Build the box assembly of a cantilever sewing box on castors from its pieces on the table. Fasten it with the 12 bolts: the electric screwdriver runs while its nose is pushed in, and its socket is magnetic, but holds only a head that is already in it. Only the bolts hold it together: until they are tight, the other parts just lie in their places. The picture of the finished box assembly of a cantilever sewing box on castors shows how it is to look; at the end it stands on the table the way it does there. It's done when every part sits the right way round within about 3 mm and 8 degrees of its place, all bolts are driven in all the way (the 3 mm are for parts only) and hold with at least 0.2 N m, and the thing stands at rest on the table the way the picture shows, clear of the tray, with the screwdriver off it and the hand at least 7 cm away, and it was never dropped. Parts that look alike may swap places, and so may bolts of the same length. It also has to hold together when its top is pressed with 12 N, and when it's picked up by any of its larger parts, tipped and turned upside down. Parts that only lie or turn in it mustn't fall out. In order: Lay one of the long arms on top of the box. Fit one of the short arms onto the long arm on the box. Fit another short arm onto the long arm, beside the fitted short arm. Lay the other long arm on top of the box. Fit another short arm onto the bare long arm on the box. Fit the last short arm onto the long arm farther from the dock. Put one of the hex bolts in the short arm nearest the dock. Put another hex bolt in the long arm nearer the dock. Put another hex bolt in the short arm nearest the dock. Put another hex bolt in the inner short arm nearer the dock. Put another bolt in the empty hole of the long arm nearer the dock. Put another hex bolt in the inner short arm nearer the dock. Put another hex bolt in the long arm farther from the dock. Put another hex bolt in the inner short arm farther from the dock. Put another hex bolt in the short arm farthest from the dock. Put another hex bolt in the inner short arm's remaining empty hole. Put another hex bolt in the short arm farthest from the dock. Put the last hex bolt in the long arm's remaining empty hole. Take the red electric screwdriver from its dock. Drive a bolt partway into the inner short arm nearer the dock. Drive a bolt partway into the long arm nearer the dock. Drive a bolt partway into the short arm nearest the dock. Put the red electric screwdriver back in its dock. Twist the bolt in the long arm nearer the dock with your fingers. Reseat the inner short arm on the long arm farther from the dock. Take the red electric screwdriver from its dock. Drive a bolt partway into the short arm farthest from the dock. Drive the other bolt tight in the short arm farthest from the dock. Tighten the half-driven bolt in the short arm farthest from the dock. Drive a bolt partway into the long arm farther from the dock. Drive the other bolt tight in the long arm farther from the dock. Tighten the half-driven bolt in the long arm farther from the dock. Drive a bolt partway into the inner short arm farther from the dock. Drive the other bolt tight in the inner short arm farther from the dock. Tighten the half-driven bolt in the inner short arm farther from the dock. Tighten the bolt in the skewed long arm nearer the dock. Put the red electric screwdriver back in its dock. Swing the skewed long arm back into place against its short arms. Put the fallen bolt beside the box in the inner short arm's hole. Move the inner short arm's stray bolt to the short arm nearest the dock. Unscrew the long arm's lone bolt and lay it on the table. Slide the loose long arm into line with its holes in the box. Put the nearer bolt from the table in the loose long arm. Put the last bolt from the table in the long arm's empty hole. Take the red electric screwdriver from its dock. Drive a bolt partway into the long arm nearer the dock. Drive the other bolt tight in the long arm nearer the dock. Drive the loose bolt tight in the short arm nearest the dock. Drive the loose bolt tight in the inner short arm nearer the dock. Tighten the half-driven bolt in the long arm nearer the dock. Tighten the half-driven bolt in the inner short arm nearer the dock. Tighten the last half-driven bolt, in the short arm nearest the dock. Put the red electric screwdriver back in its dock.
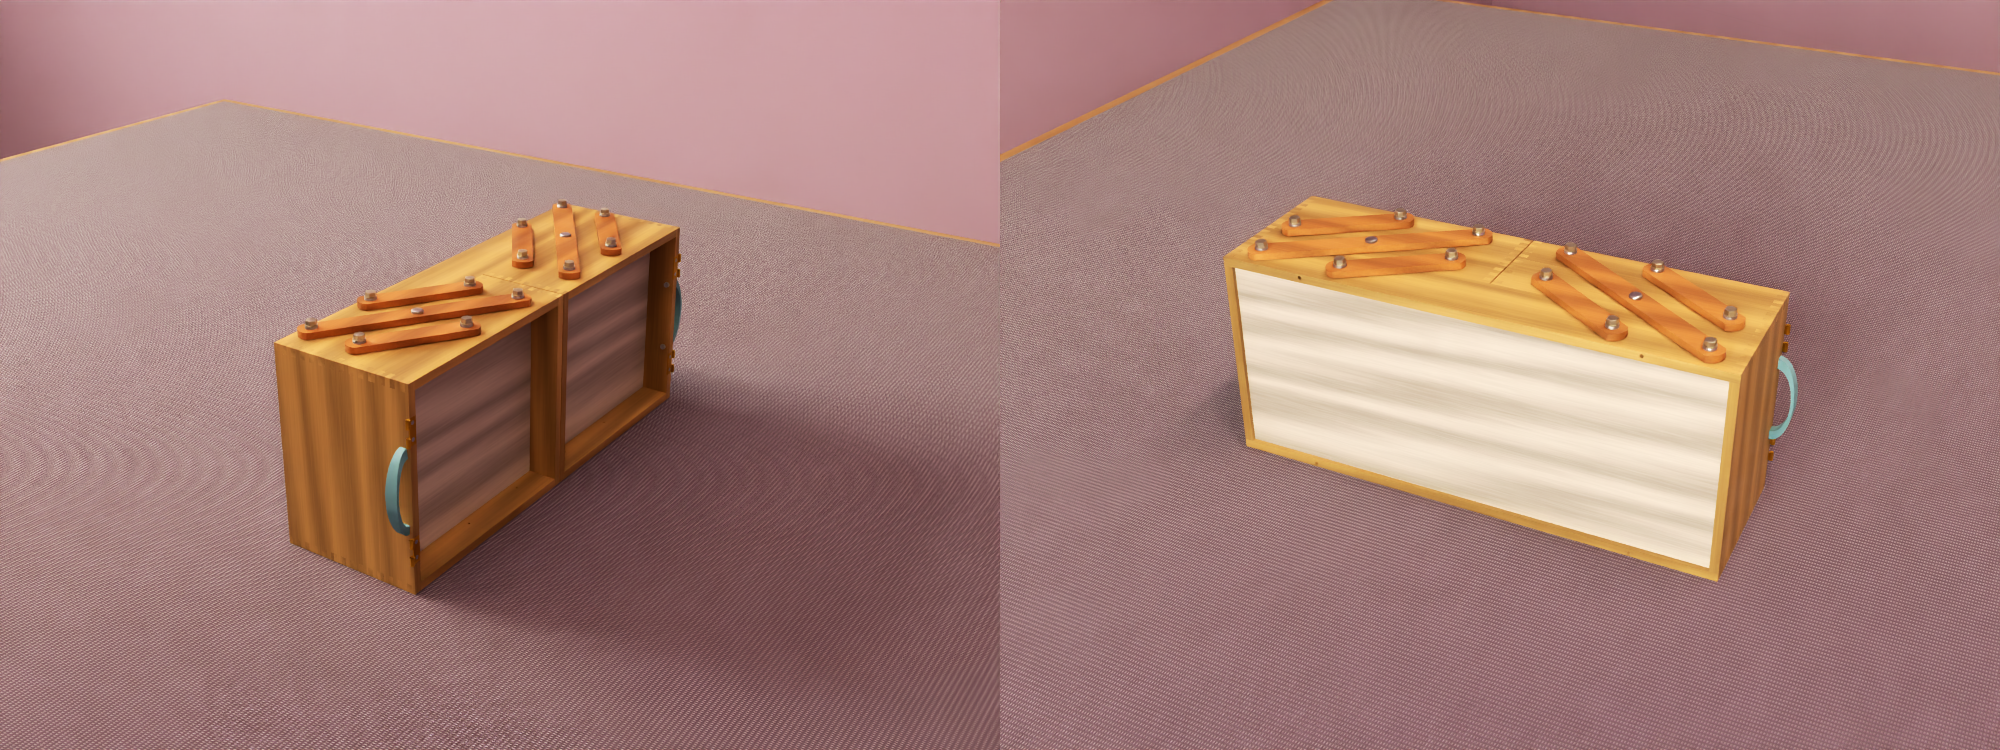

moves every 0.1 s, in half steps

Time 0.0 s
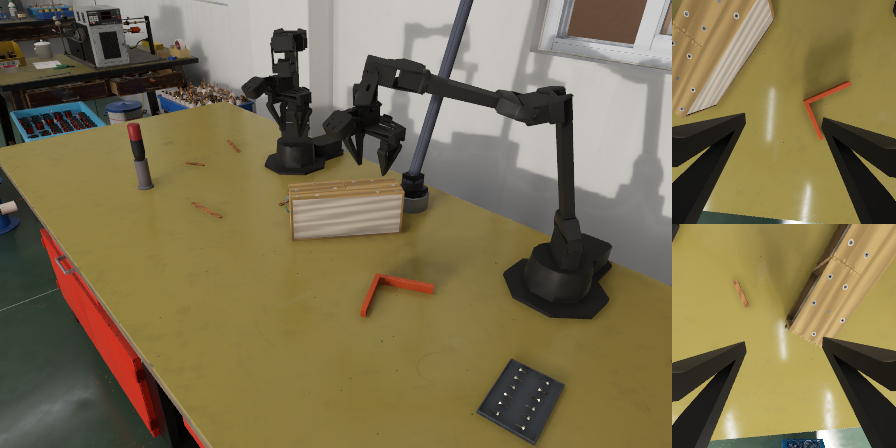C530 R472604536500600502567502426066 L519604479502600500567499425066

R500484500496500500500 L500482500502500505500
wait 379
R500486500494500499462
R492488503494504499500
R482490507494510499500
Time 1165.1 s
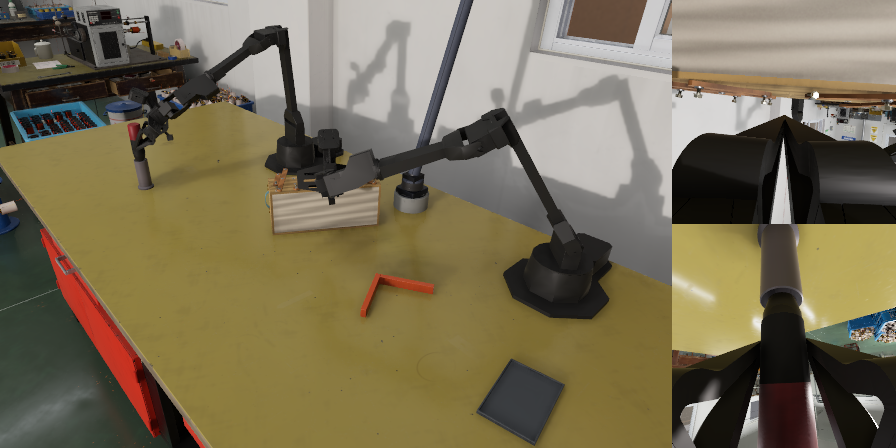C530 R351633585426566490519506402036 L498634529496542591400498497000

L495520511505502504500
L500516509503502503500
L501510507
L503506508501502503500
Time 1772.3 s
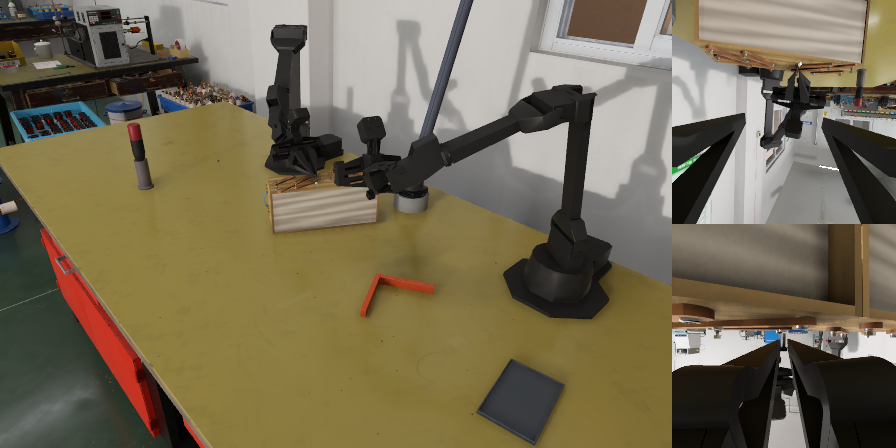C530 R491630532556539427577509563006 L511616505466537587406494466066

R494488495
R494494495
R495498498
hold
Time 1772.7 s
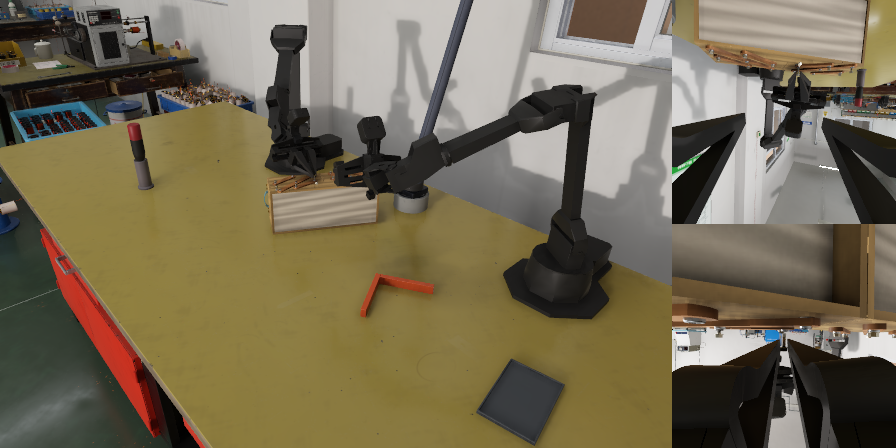C530 R491631532556538426577511563006 L511616505466537587406494466066

R496498498
R495496498
hold
hold
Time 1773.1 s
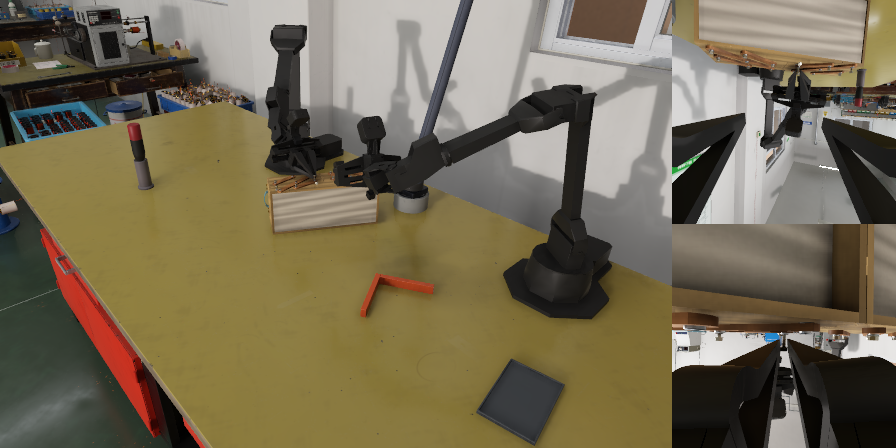C530 R490631532556537426577510563006 L511616505466537587406494466066

hold
hold
hold
hold
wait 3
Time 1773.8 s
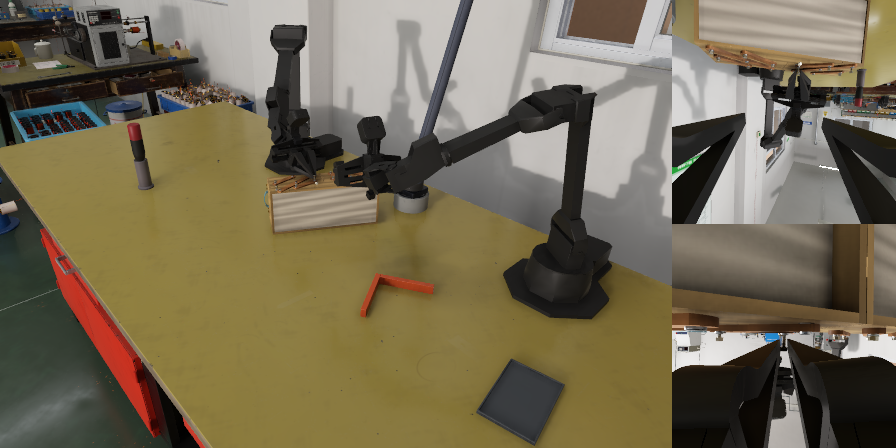C530 R490631532556537426577510563006 L511616505466537587406494466066

R494492499496500500500
R493488501
R492488503
R492490503
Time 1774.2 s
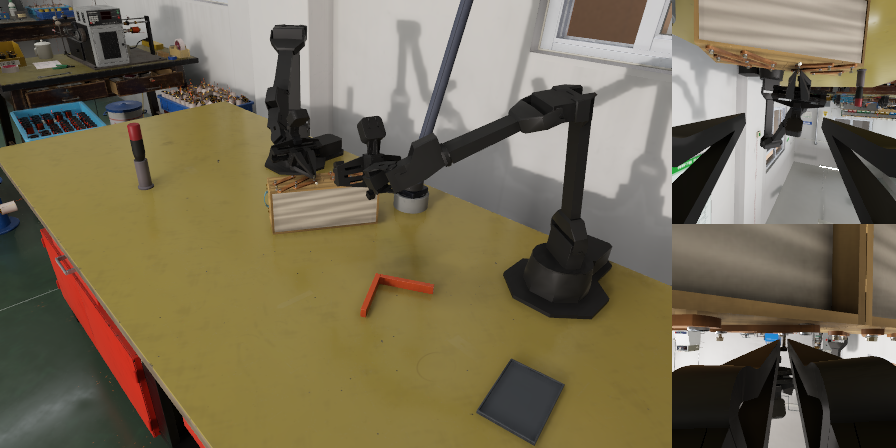C530 R490631532556537426577511563006 L511616505466537587406494466066

R492490503
R492492503
R493494501496502498500
R494494499
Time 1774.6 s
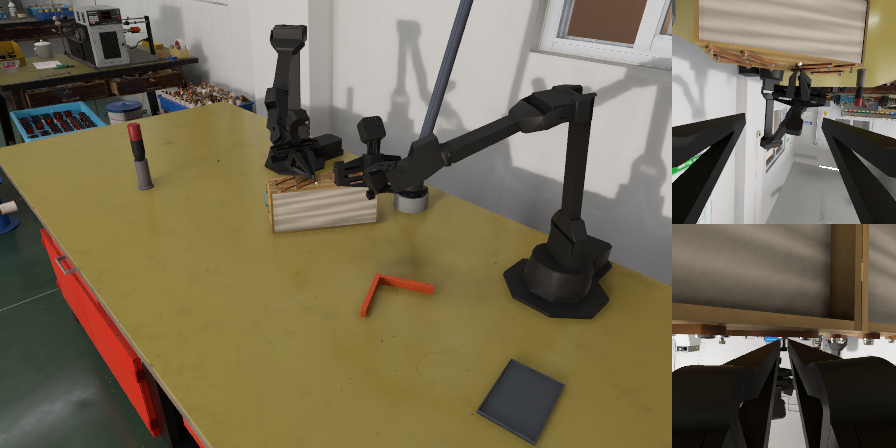C530 R490632533556537426577511563006 L511616505466537587406494466066

hold
hold
hold
hold
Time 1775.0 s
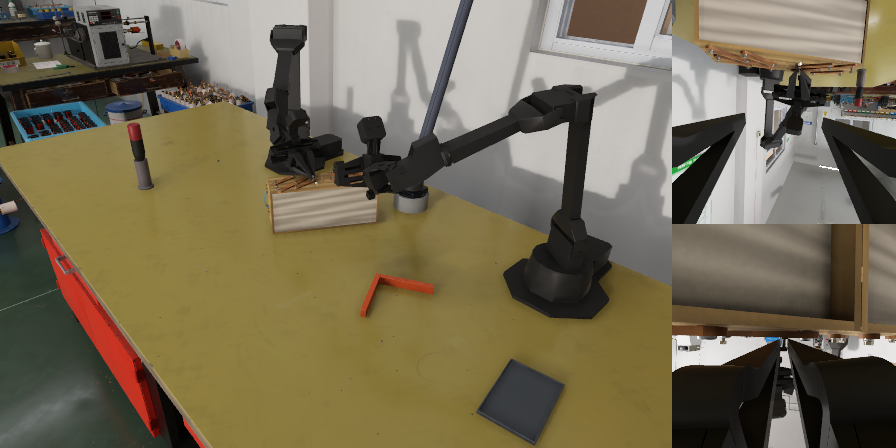C530 R489632533556537426577511563006 L511616505466537587406494466066

hold
hold
R496494498
hold
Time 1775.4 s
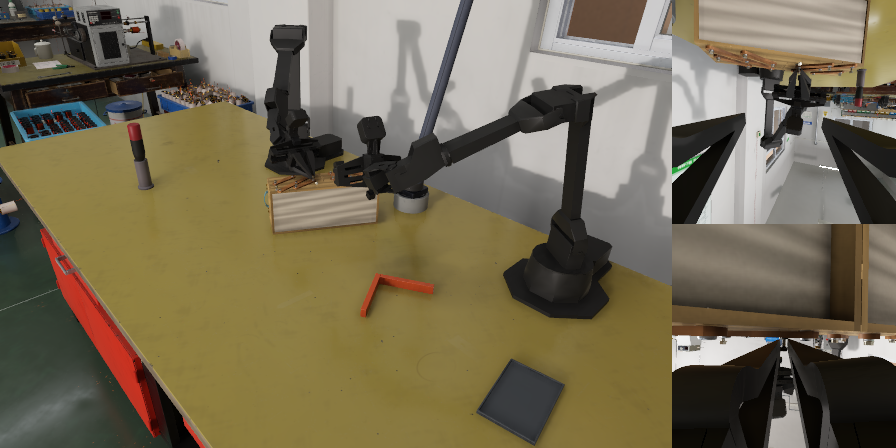C530 R489632533556537426577511563006 L511616505466537587406494466066

hold
hold
hold
R496494498
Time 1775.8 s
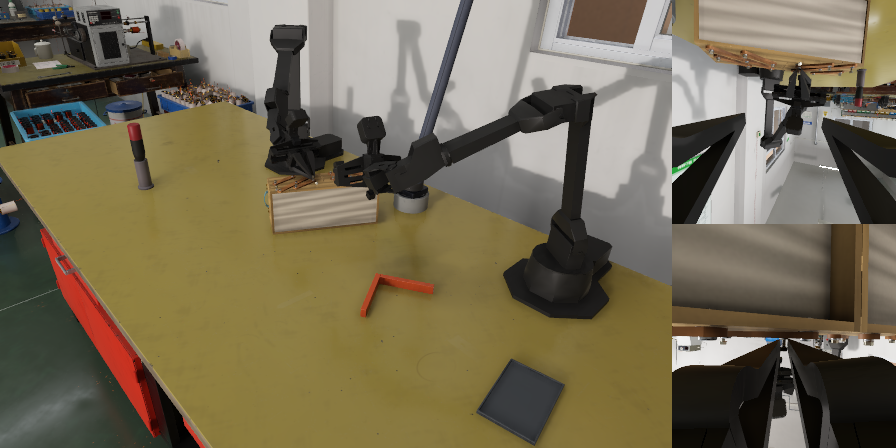C530 R489632533556537426577510563006 L511616505466537587406494466066

hold
hold
hold
hold
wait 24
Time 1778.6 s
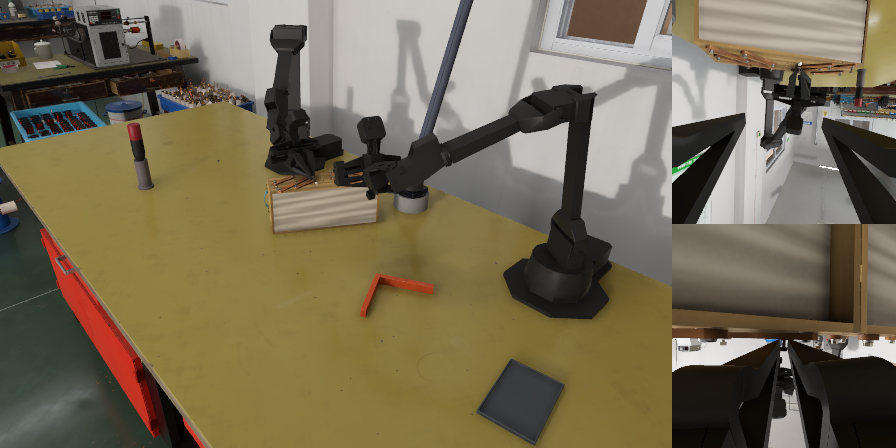C530 R489632533556537426577510563006 L511616505466537587406494466066

hold
hold
hold
hold
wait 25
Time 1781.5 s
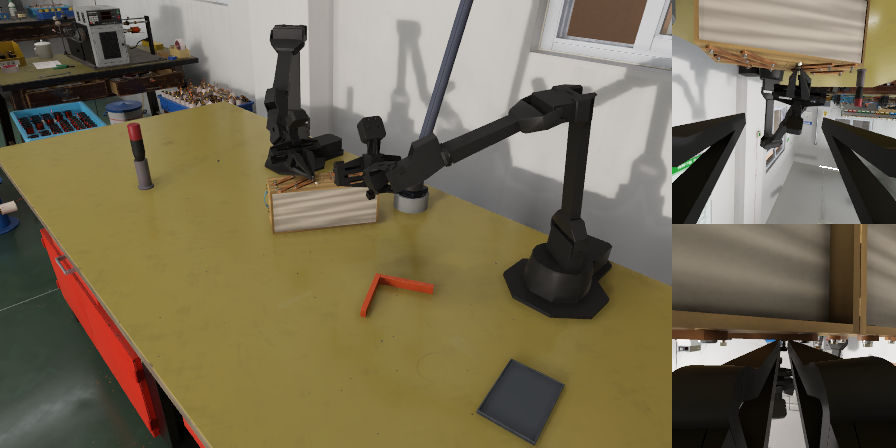C530 R489632533556537426577510563006 L511616505466537587406494466066

hold
hold
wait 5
R497492497498500499514 L499478497
R497492497498500499509 L504474491
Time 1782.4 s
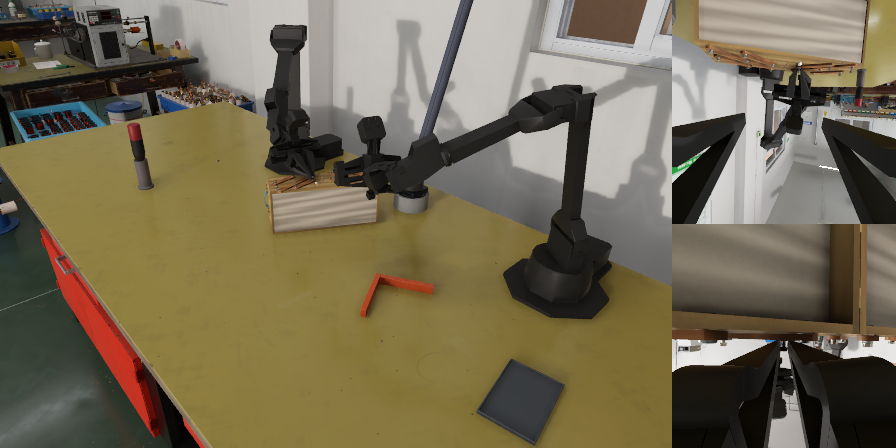C530 R489632533556537426577510563008 L511616505466537587406494466066

R496488498 L510472483501500507500
R496482500496502498500 L514470469
R493474501495502498500 L520466456499498506500
R489466504 L524464445
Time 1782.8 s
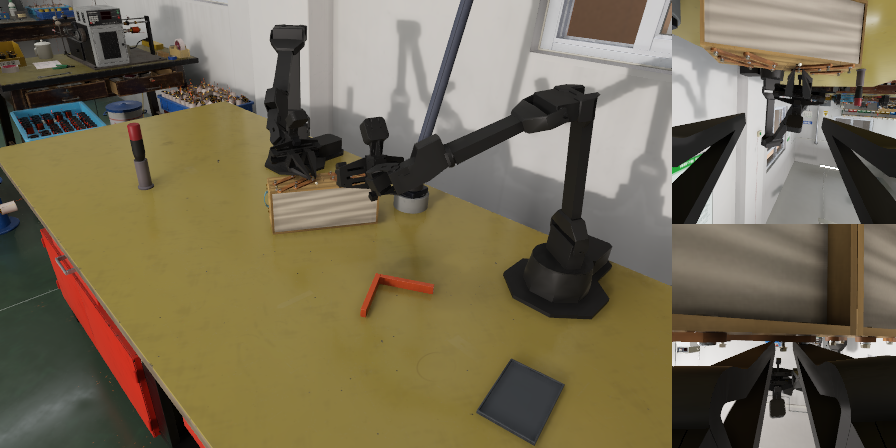C530 R489632533556538426577510563015 L513615502466537587406494466066

R488458508496498498500 L528464442
R485454509500492496500 L527466444
R489452506506482492495 L523470453500500504500
R489448500513472490500 L518472464
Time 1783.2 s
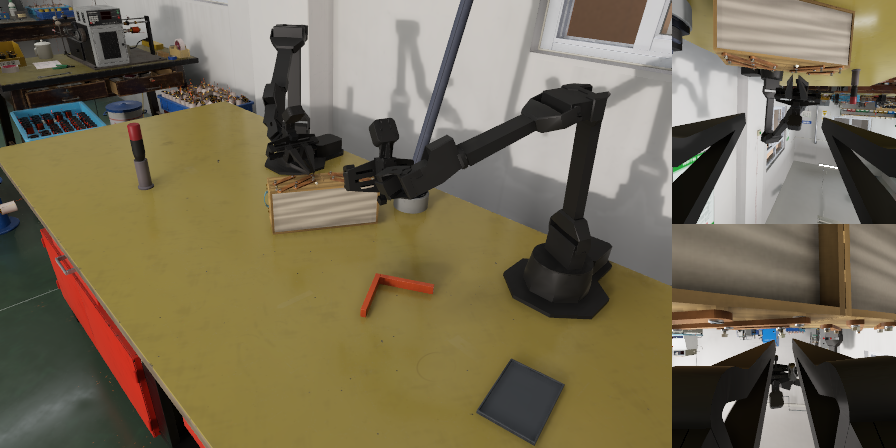C530 R488629535560538429575505566010 L516613494466537586406494465066

R494450495526460492500 L514474478
R498460495540452494500 L510476487
R501468494553448499500
R501472492561452510500
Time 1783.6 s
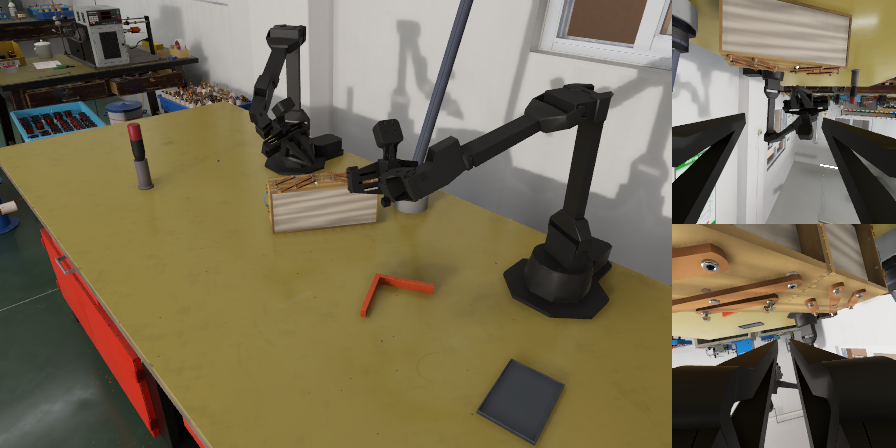C530 R489624535576546454558484580010 L518613491466537587406495466066

R500476489565460522500
R503478488565468536500
R508480488563478546500
R507482485561490556500
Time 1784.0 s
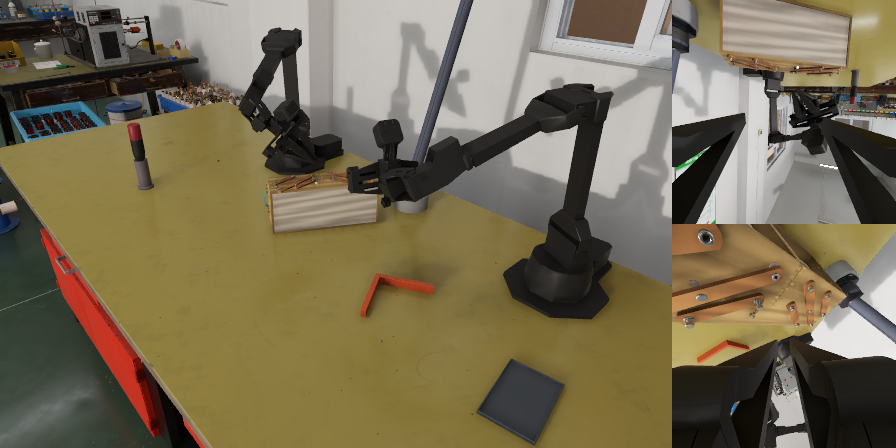C530 R489622534573567491547459578010 L518613491466537587406495466066

R504484482555502564500
R502486481546514569500
R501486478538524572500
R500486480531532573500
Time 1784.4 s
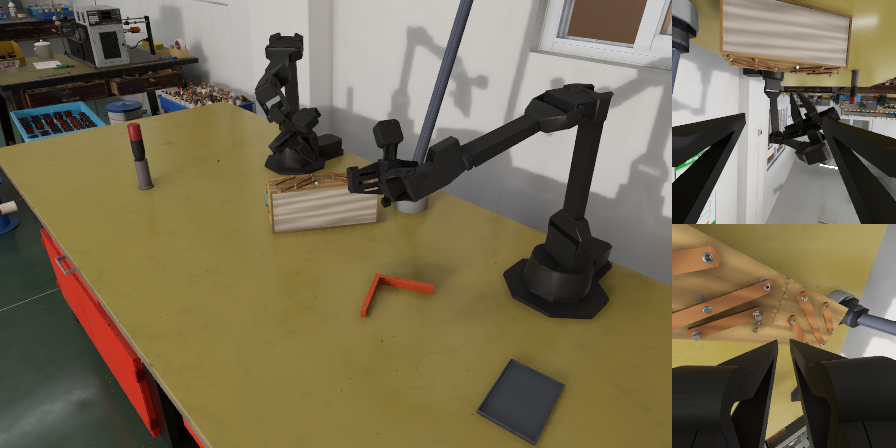C530 R489622532545588513568457559010 L518613491466537587406495466066

R500488480522536573500
R500490480514540572500
R500496480507540567500
R501502483501538557500
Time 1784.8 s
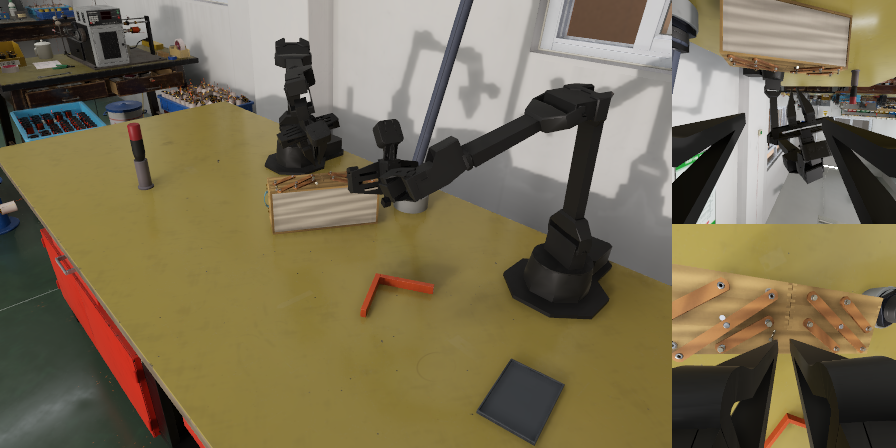C530 R488623530511597520591482536010 L518613491466537587406495466066

R501508487499530546500
R500512489497522531500
R501514492497514521500
R501510494
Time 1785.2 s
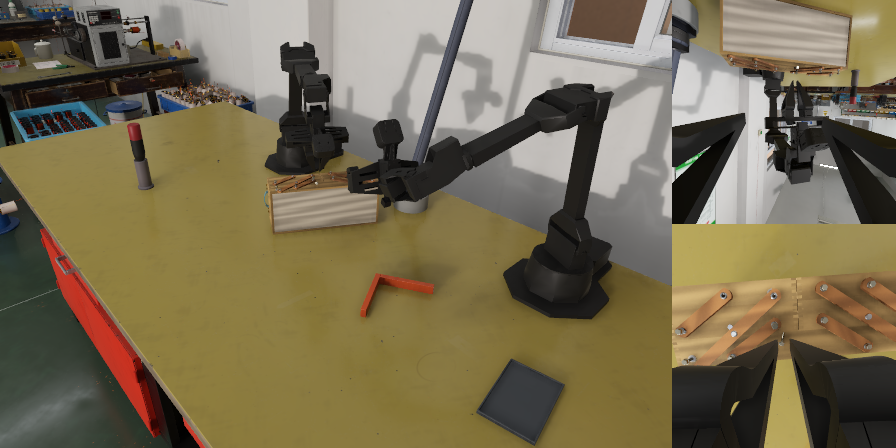C530 R488627529493597521597502522010 L518613491466537587406495466066

R502506495
hold
hold
hold
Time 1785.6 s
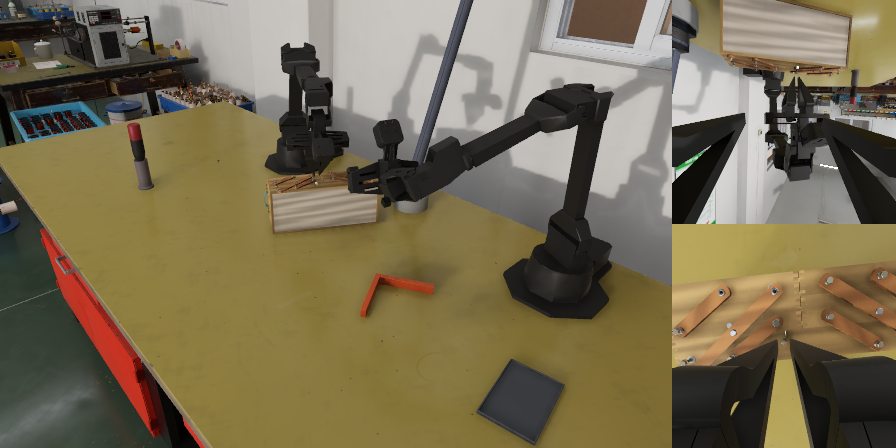C530 R488628528492598521598504521010 L518613491466537587406495466066

hold
hold
hold
hold
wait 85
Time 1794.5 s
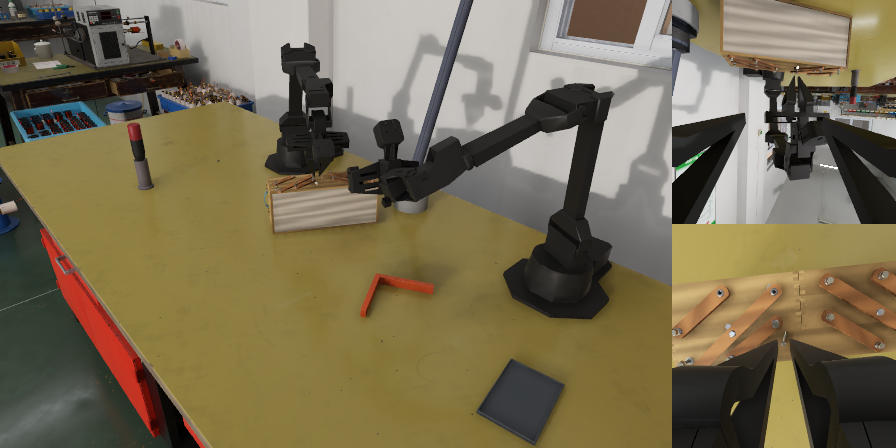C530 R488629528492597521598504521010 L518613491466537587406495466066

R504490500
R503494499497502501500
R503500499497504501500
R499508497497506501500
R497516497497508501500
R495518496497508501500
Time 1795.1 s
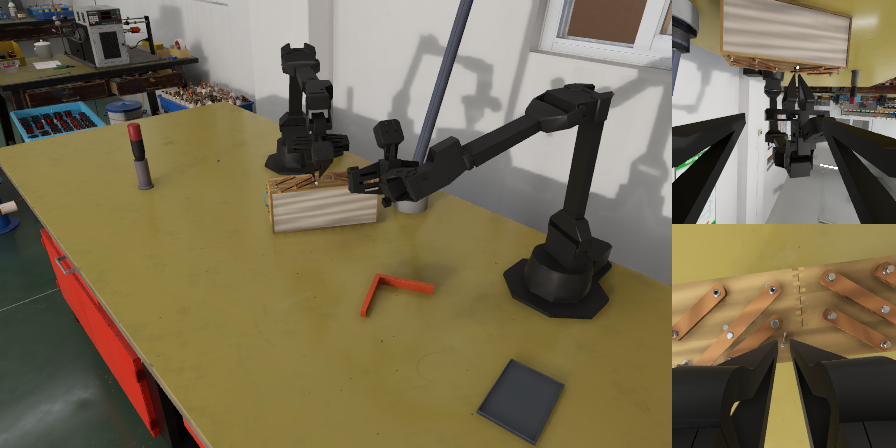C530 R488631528491597521598505519010 L518613491466537587406495466066

R494518495497508501500
R493512497
R493506497
R493500497498504499500
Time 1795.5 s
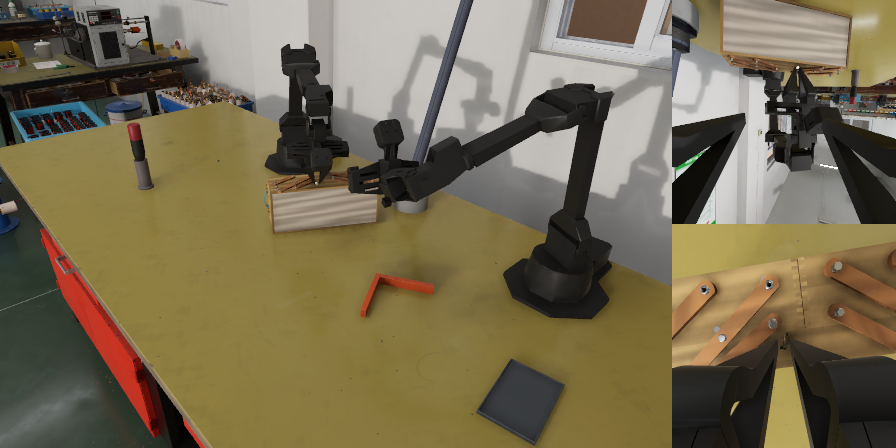C530 R488634528491597521598505517010 L518613491466537587406495466066

hold
hold
R495494498498504499497
hold
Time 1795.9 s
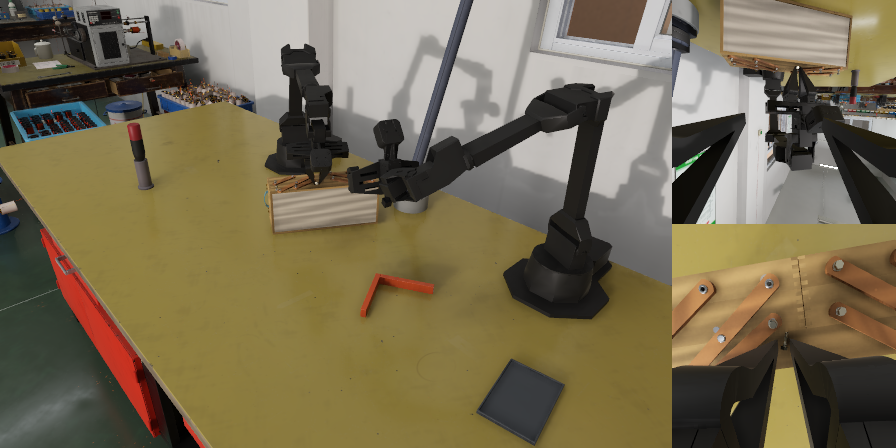C530 R488634528492597521599505516010 L518613491466537587406495466066

hold
R493494497497502501497
hold
hold
hold
